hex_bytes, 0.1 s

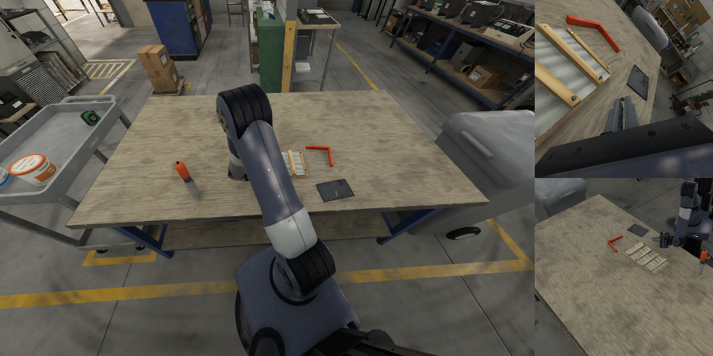R 86 618 470, 89 42 15, 45 -79 -43, 6. Base. Camera 688, 0 80 60, 100 0 0

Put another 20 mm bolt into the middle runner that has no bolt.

80C7E47C57F678C939FED800800800
